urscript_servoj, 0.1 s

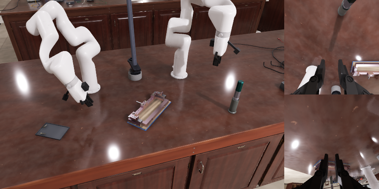R joints 49 -38 -71 153 -16 51 -78, 364 -358 115, -3 42 -91, -97 23 13, 16. L joints 31 -35 -34 135 -19 75 -132, 390 394 269, 0 0 -100, 65 -76 0, 30. Camera 1365 -340 839, -78 23 -58, 28 96 0
servoj([0.8550, -0.6705, -1.2324, 2.6710, -0.2759, 0.8986, -1.3686]) # right
rq_move(210) # right
servoj([0.5496, -0.6036, -0.5982, 2.3646, -0.3380, 1.3095, -2.3038]) # left
rq_move(168) # left

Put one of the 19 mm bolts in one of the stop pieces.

servoj([1.0434, -0.7085, -1.5108, 2.4489, -0.2842, 1.1184, -1.6942]) # right
